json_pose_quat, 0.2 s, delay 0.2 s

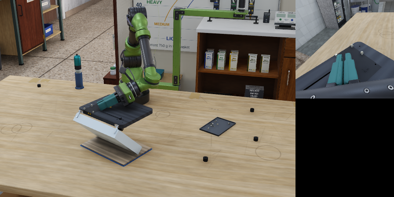R 487 27 187, 51 -79 -36, -84 -54 0, 6. Camera 1824 575 840, -88 -24 -40, -26 97 -1
{"arm": {"position": [0.487, 0.027, 0.187], "rotation": [0.272, 0.724, -0.393, 0.497], "gripper": 0.006}}

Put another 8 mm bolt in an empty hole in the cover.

{"arm": {"position": [0.487, 0.027, 0.186], "gripper": 0.021}}
